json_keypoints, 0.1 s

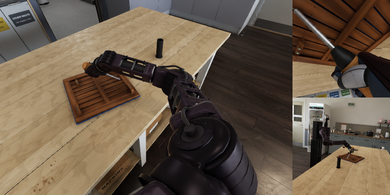R 657 -331 874, 93 -35 -12, 11 59 -80, 0, tips 30 51 88, 16 28 66, 5 25 64, -7 22 62, -18 23 63. Base. Head -51 50. Camera 99 -61 1299, 41 -50 -77, -77 -63 0
{"arm": {"points": [545.2, -289.1, 888.5, 655.8, -336.4, 882.1, 658.0, -324.7, 866.0], "thumb": [30.4, 51.1, 87.6], "index": [16.2, 28.2, 66.0], "middle": [4.5, 25.1, 64.5], "ring": [-7.2, 21.6, 61.9], "little": [-17.9, 22.8, 63.1]}, "base": [0.0, 0.0, 0.000], "head": [-0.885, 0.873]}

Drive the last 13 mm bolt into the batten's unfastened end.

{"arm": {"points": [546.4, -284.5, 887.7, 657.0, -331.6, 881.3, 659.3, -319.8, 865.3], "thumb": [28.0, 61.2, 82.3], "index": [16.4, 35.8, 42.6], "middle": [4.5, 38.2, 46.5], "ring": [-8.8, 34.6, 43.8], "little": [-18.7, 34.5, 36.4]}}
